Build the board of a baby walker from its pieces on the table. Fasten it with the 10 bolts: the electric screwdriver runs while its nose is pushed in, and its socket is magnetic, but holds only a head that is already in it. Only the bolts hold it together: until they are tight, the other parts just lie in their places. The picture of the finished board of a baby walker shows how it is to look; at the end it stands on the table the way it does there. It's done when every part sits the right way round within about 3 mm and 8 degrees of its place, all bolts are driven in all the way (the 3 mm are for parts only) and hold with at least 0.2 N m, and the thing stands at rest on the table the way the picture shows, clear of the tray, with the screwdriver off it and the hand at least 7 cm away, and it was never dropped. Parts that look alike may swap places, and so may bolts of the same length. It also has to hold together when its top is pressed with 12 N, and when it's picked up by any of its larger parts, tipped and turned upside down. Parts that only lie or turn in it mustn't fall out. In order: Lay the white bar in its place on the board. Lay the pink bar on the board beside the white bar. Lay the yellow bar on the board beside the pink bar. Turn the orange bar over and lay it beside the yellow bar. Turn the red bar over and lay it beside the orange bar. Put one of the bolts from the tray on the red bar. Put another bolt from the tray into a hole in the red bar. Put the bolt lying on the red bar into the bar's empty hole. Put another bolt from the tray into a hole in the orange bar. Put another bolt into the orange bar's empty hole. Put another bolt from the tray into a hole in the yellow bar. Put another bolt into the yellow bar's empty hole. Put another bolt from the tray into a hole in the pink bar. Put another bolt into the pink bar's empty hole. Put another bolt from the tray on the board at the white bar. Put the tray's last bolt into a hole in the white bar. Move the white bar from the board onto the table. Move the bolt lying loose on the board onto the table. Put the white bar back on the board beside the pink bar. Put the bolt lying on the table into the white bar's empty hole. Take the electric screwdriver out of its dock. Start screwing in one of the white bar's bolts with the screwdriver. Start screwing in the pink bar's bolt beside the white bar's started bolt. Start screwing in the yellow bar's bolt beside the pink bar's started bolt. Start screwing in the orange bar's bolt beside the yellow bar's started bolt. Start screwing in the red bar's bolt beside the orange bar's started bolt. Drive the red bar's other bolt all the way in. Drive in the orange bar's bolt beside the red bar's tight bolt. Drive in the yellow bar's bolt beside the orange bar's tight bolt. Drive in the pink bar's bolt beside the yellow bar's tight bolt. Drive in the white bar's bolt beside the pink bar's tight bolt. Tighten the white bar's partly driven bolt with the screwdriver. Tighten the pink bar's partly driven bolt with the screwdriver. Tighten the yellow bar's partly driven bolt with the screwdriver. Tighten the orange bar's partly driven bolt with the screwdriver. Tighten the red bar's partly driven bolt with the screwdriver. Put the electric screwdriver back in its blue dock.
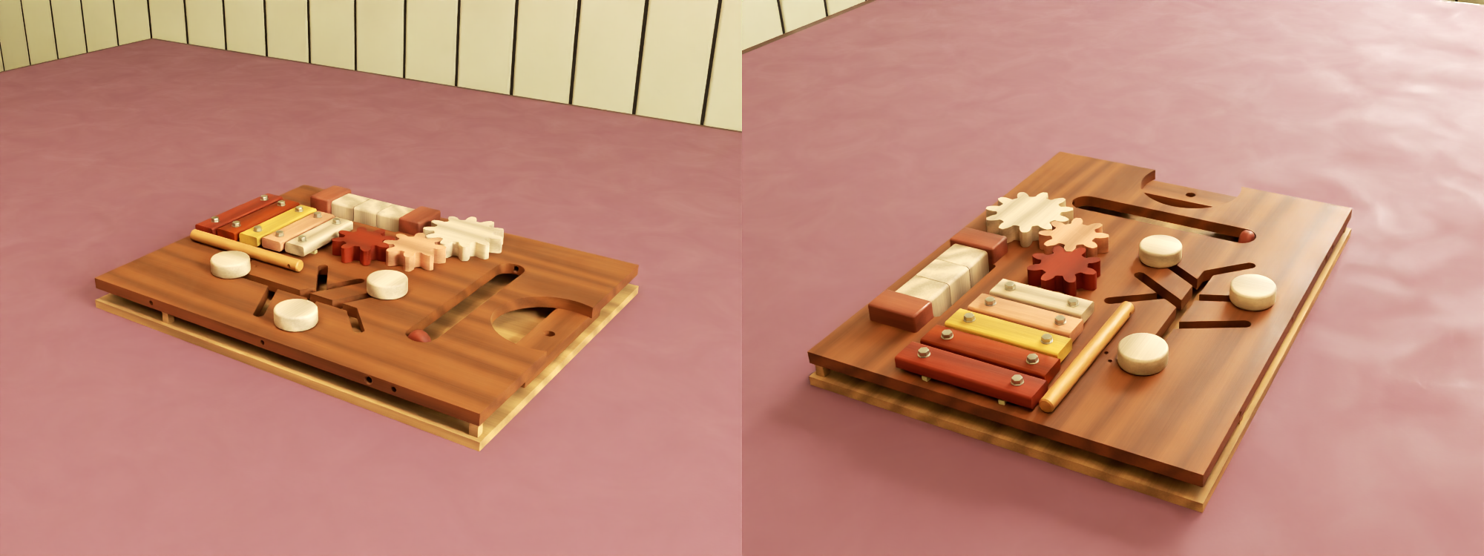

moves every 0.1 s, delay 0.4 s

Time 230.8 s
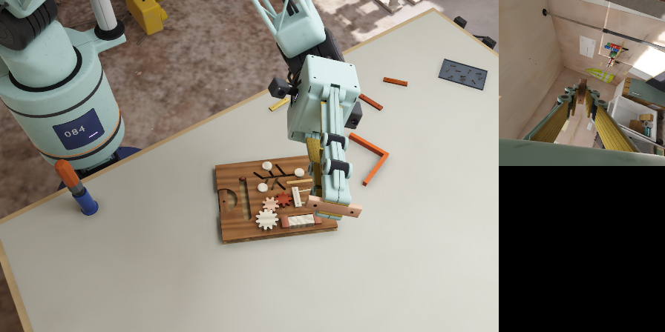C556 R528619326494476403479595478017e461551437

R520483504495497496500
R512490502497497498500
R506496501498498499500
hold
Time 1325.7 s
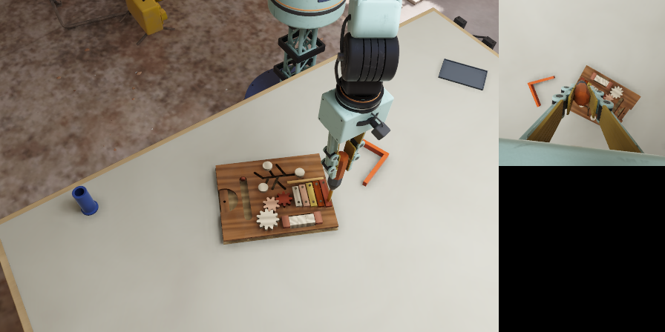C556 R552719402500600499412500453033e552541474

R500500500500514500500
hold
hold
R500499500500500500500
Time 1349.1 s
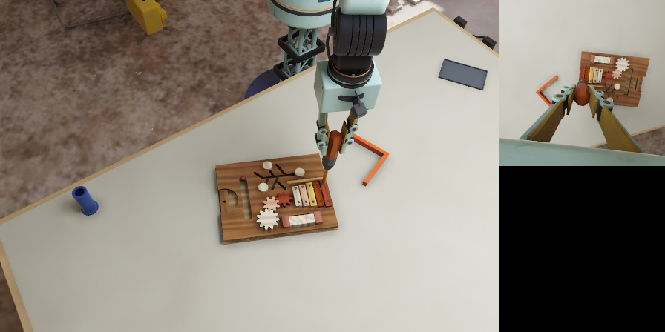C556 R550719417500600498401500490033e551534480

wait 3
R500499500
hold
hold
R500499500
hold
R500500500
R500499500
hold
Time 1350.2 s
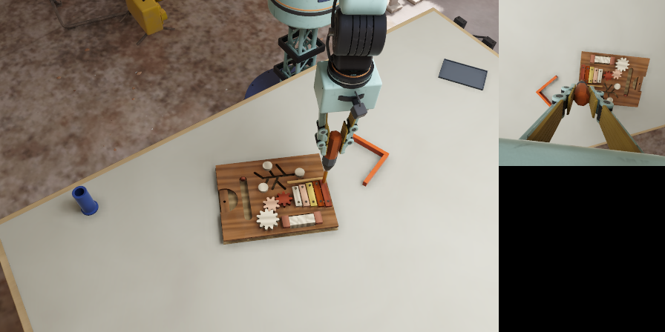C556 R550719417500600498401500490033e551534480

hold
hold
hold
hold
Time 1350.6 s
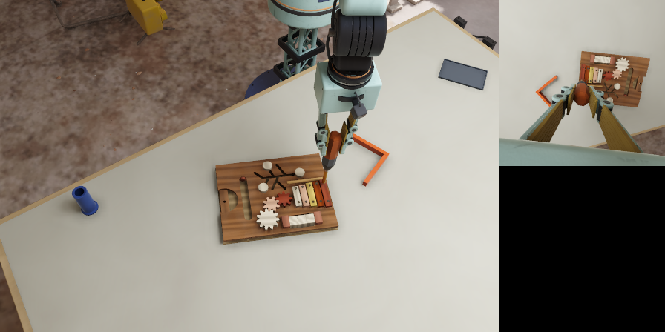C556 R550719417500600499401500490033e551534479

hold
hold
hold
hold
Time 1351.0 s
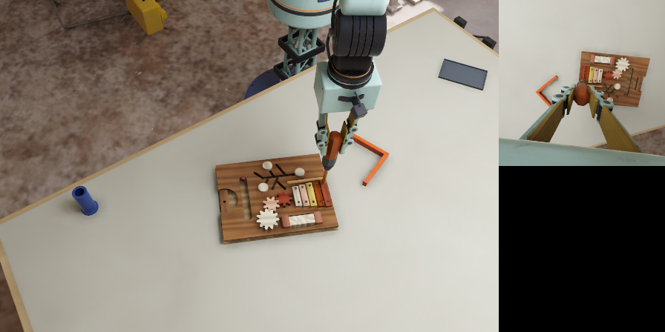C556 R550719417500600499401500490033e551534479

hold
hold
hold
hold
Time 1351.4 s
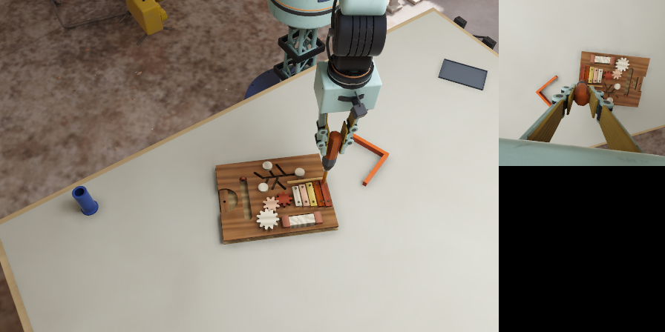C556 R550719417500600498401500490033e551534480

hold
R500499500
R500500500
R500501500
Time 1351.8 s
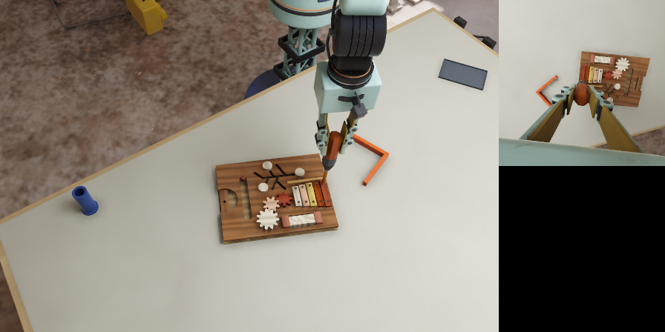C556 R550719417500600499401500490033e551534479

R500502500
hold
R500502500
R500502500
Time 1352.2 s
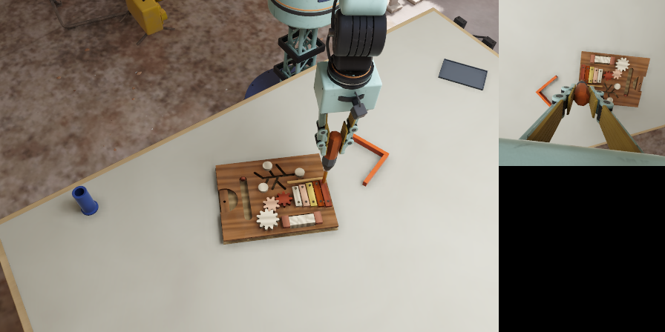C556 R550719417500600499401500490033e551534479

hold
R500502500
R500503500
hold
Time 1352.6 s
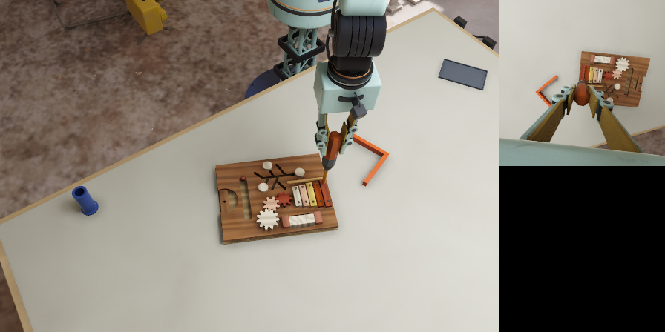C556 R550720417500600499401500490033e551534479

hold
hold
hold
R500503500
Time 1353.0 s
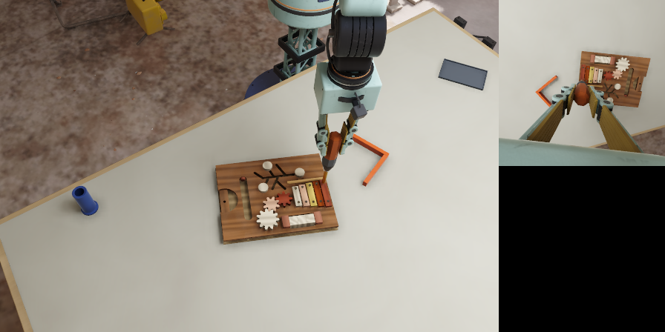C556 R550720417500600499401500490033e551534479

hold
hold
hold
R501503500
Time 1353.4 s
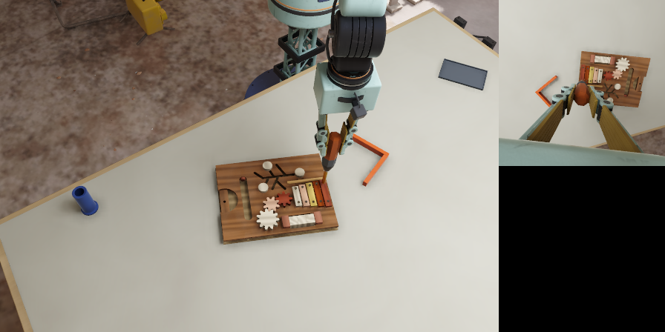C556 R550720417500600499400500490032e551535479

hold
R501503501
R500504501
R500502501
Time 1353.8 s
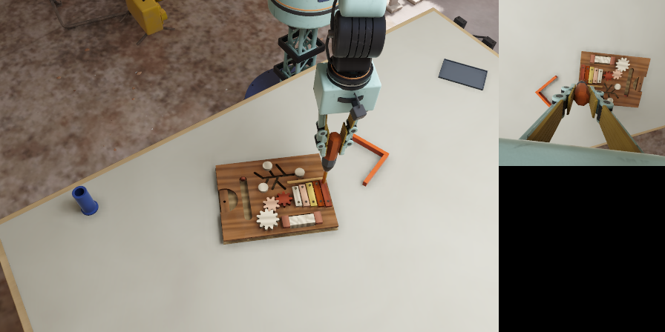C556 R550720417500600498401500490033e550535479

R499502500
R500503500
R500504501
hold
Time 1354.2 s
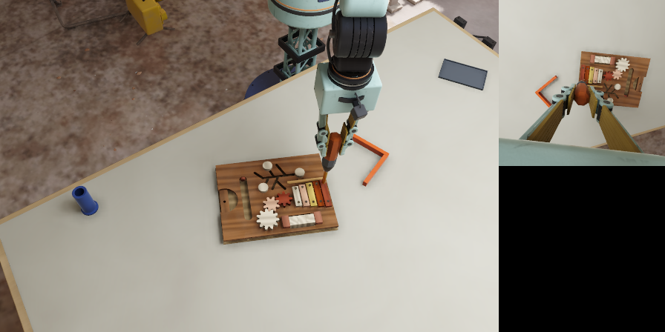C556 R550720417500600498401500490032e551535479

R500501501
hold
hold
hold
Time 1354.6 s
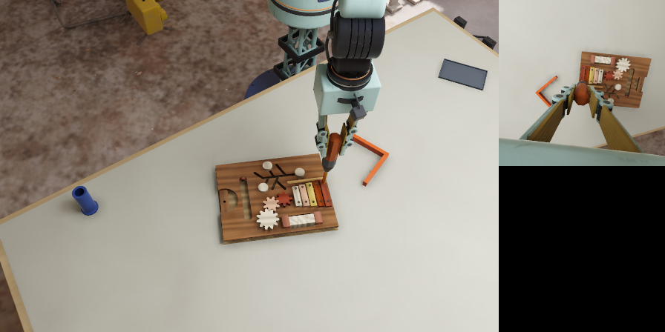C556 R550721417500600498401500490033e551535479

hold
hold
R500500501
R499498501
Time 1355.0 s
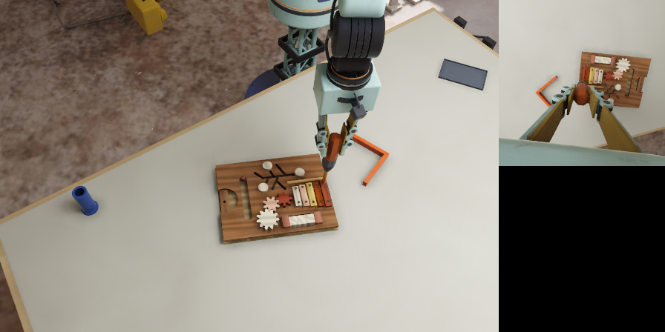C556 R550720417501600498401501490033e550535479

hold
hold
hold
hold
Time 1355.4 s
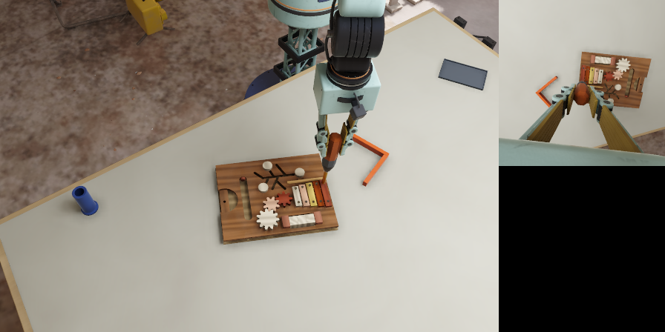C556 R550720417501600498401501490033e550535479

hold
hold
hold
R501499500
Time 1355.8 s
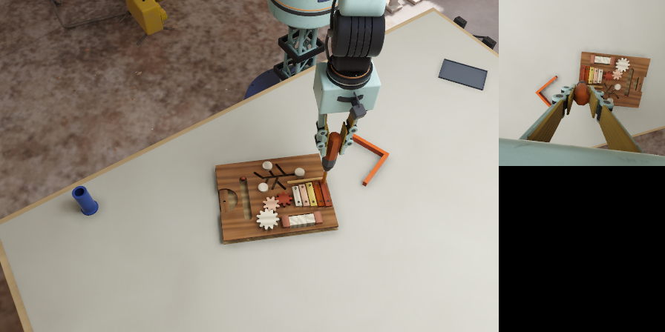C556 R550720417501600498401500490033e550534479

hold
hold
hold
hold
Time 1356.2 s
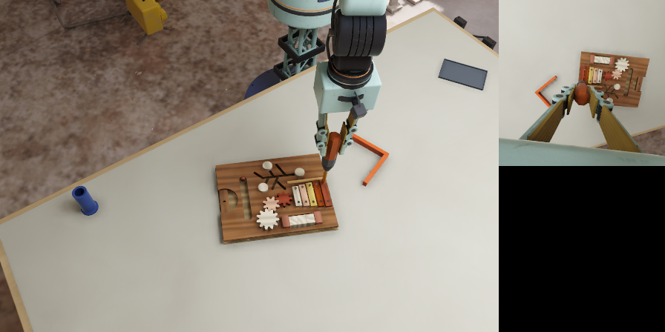C556 R550720417500600498401499490033e551534479

hold
hold
hold
hold
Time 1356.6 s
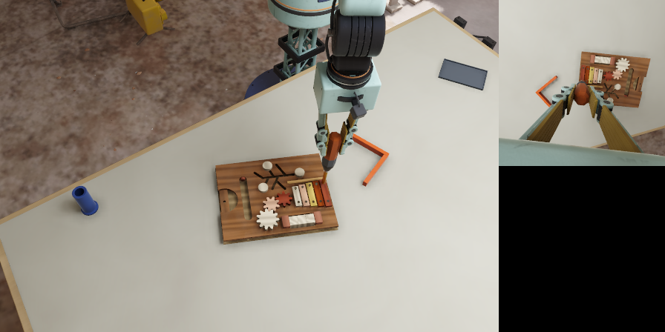C556 R550720417501600498401500490033e551534479

hold
hold
hold
hold
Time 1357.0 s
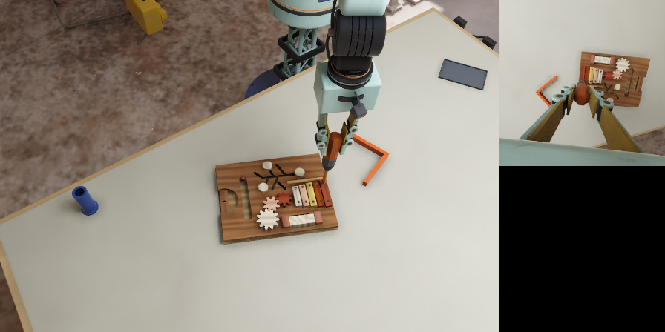C556 R550720417500600498401500490033e551534479

hold
hold
hold
hold
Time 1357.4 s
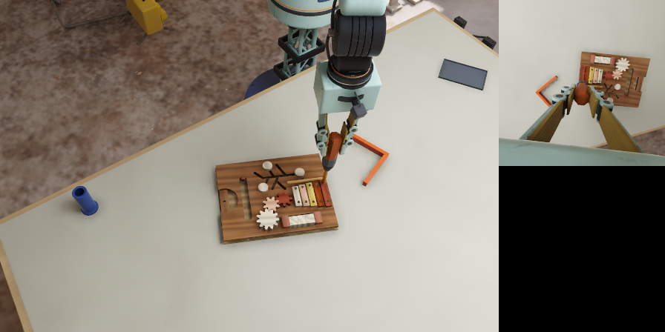C556 R550720417500600498401500490033e551534479

hold
hold
R500502500
R500503500
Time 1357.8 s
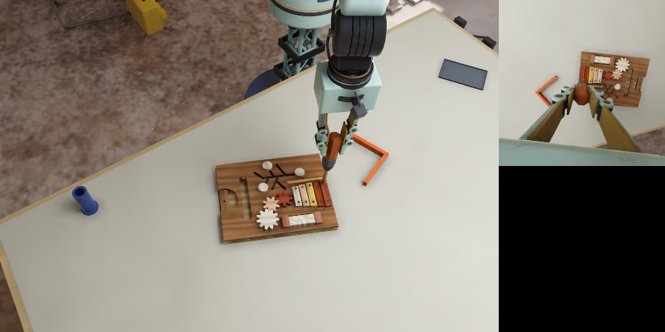C556 R550720417500600498401500490033e551534479

hold
R500503500
hold
R500504500
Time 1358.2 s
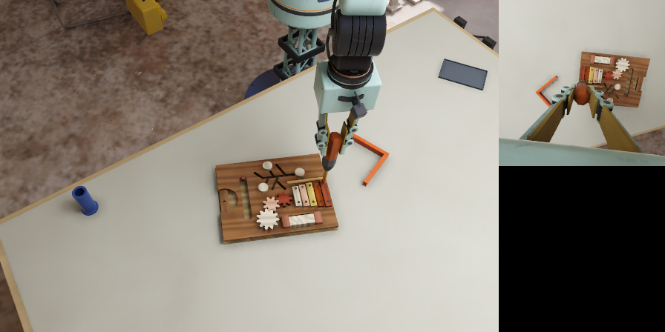C556 R550720417500600498401500490033e551534479

hold
hold
hold
R500503501
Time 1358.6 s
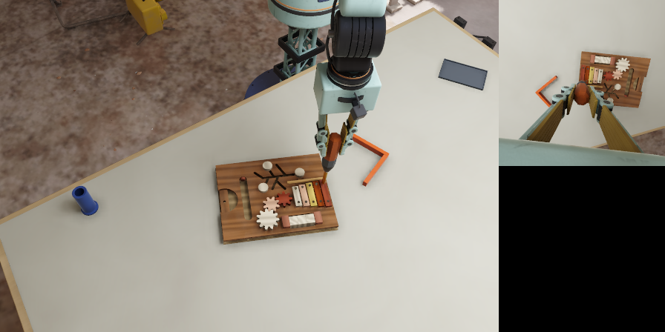C556 R550720417500600498401500490033e551535479

hold
R500503500
hold
hold
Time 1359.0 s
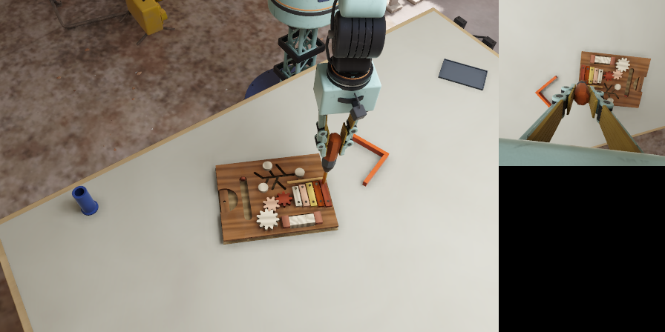C556 R550721417500600498401500490033e551535479

R500503501
hold
R500503500
R500503500
